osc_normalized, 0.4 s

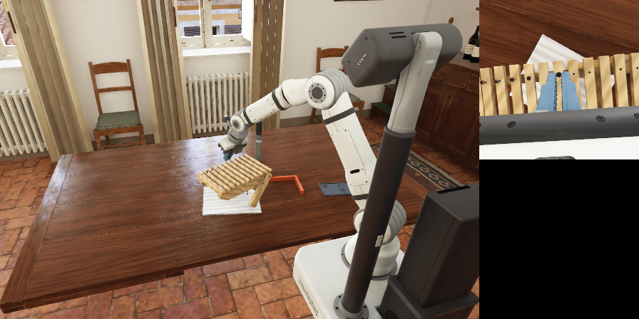R 622 311 210, 41 18 -89, 38 -93 -1, 6. Base. Camera -505 575 874, 83 -23 -50, -27 -96 0

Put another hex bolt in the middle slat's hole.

[0.002, 0.015, -0.073, 0.002, -0.016, 0.017, 1.00, 0.000, 0.000, 0.000]
